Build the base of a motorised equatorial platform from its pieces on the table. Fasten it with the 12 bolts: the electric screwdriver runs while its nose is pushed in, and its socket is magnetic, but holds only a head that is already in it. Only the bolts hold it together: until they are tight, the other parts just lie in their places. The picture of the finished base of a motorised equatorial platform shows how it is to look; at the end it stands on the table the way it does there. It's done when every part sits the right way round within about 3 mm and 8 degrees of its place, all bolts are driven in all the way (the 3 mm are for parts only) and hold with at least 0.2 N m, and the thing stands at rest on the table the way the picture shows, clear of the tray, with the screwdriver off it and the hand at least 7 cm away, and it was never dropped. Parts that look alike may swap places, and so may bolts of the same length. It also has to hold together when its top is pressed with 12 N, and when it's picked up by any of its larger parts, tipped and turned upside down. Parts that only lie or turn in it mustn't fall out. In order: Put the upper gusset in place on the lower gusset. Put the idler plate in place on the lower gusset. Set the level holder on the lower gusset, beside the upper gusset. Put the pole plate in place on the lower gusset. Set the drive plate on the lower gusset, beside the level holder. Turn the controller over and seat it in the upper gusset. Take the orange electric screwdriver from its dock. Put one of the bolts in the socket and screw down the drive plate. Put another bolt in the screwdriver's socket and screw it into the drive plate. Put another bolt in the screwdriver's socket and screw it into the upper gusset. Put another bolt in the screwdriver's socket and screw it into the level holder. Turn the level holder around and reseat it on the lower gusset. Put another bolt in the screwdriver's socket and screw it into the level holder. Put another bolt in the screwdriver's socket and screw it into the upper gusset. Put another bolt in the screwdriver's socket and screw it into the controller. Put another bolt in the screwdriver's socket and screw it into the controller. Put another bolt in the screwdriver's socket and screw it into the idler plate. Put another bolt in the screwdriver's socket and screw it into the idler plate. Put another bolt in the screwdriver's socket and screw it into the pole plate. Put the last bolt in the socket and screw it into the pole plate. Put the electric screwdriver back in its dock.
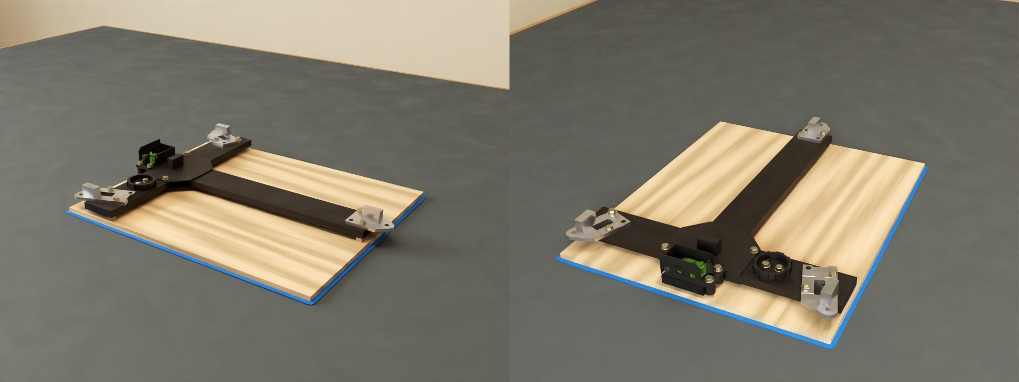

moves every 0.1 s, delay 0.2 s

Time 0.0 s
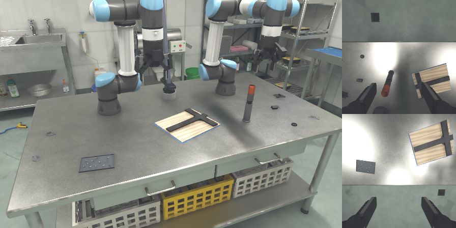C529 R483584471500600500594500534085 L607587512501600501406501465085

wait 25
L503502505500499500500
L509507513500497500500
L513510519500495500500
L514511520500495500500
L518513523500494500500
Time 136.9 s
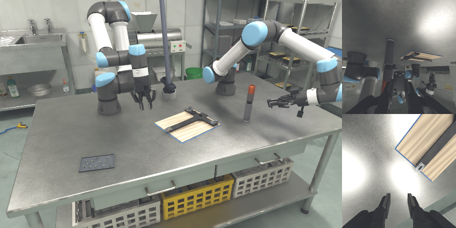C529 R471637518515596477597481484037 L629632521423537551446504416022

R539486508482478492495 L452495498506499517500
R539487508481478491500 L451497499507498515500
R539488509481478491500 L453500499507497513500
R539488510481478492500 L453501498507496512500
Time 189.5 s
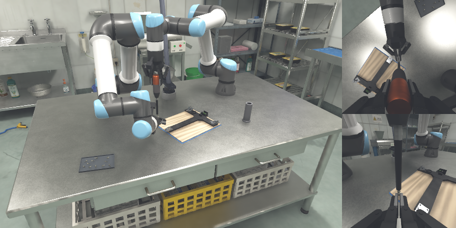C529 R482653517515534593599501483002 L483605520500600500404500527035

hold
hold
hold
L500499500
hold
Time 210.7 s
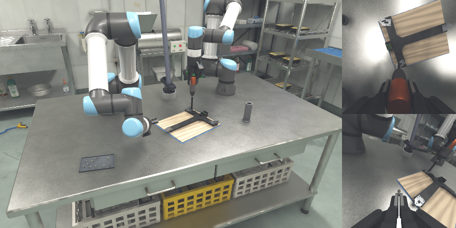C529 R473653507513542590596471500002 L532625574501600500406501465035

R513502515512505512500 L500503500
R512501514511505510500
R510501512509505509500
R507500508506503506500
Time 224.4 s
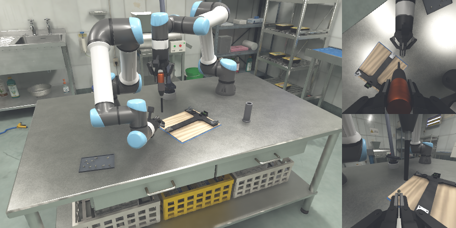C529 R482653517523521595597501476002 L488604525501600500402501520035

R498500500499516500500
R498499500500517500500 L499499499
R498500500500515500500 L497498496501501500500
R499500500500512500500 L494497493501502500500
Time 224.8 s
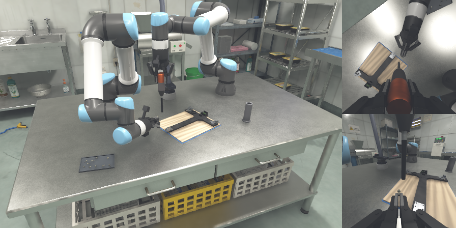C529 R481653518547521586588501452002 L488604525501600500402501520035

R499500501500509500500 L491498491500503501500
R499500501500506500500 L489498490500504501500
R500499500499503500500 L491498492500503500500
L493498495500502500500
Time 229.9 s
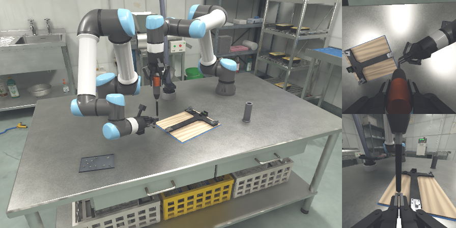C529 R481653518562521575577500436002 L483606519500600500405500469035

L500501500500502500500
hold
hold
hold
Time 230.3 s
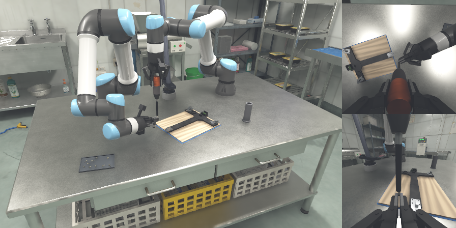C529 R481653518562521575577500436002 L483606519500600500407500464035

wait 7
L500500500500488500500
L500500500500470500500
L500500500500458500500
L500500500500455500500
L500500501500463500500
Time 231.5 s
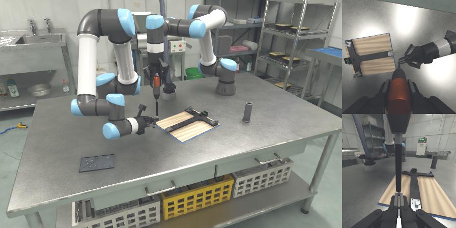C529 R481653518562521575577500436002 L483606519500600500417500445035

L500500501500482500500
L500500500501501500500
L500500500501515500500
L500500500500514500500
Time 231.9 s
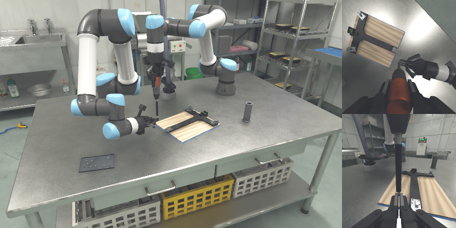C529 R481653518562521575577500436002 L483606520500600500454500411035

L500500500500499500500
L500500500500491500500
L500501500500497500500
L500500500500503500500
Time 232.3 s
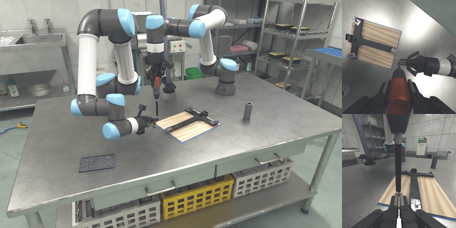C529 R481653518562521575577500436002 L483606520500600500444500417035

hold
hold
hold
hold
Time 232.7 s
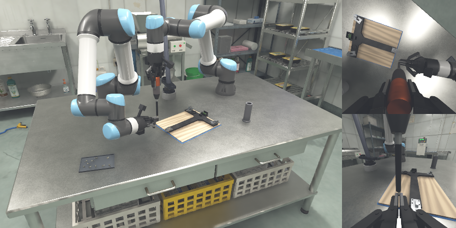C529 R481653518562521575577500436002 L483606520500600500445500416035

hold
R500499500501500500500
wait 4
L500499500500502500500
L500497500500505500500
L500497499500510500500
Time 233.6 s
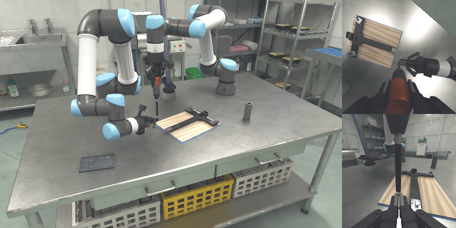C529 R481653518562521576577501436002 L483606520500600500445500416035

L500497499500514500500
L501498500500519500500
L501497500500524500500
L500497500500527500500
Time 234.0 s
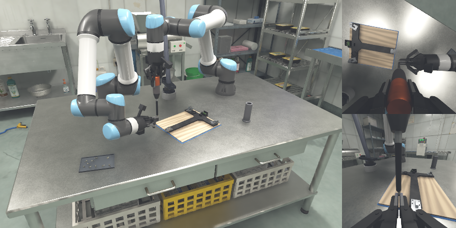C529 R481653518562520576577501436002 L483605519500600500431500428035

L499497500500528500500
L499497500500528500500
L499497500500529500500
L499497499500528500500
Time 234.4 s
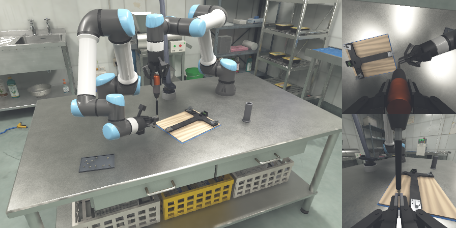C529 R481653518562520576577501436002 L483604519500600500410500457035

L500497499500528500500
L500497500500525500500
L500498500500520500500
L500498500500515500500
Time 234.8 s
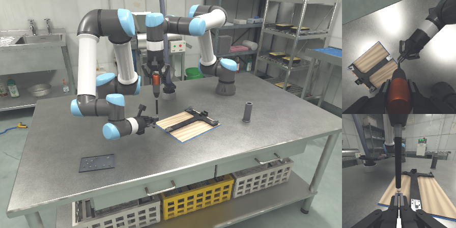C529 R481653518562520576577501436002 L483603519500600501400500504035

L500498499500512500500
L500499499500507500500
hold
hold
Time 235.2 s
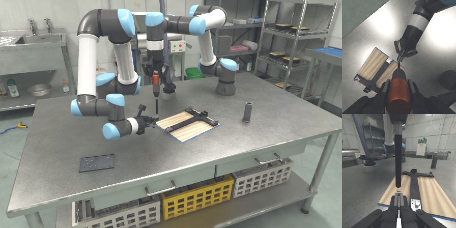C529 R481653518562520576577501436002 L482603519500600501403500526035

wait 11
L501500501
L502502501
L502504501
L501504500
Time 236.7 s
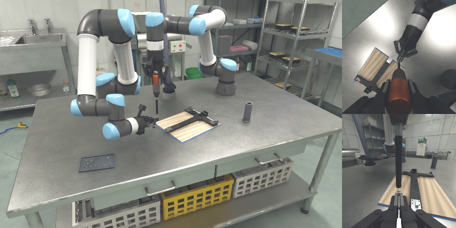C529 R481653518562520576577501436002 L483603519500600501404500526035

L500502500
L500502500
hold
hold
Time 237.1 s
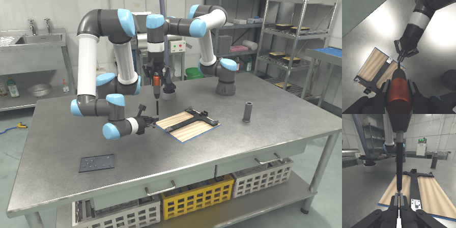C529 R481653518562520576577501436002 L483605519500600501404500526035

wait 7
L500499500500499500500
L500500500500485500500
L500500500500466500500
L500500501500457500500
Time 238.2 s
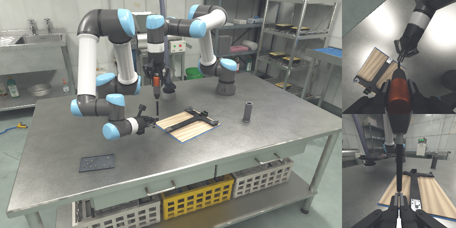C529 R481653518562520576577501436002 L483606519500600501403500526035

L500500501500455500500
L499500500500467500500
L500500500501486500500
L500500500500503500500
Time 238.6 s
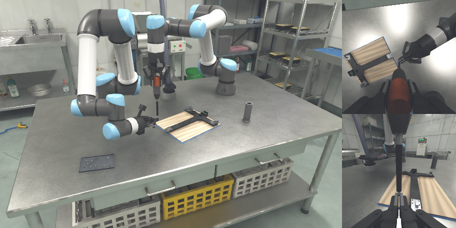C529 R481653518562521576577501436002 L483606519500600500406500467035

L500500500500516500500
hold
L500500500500496500500
L500500500500492500500
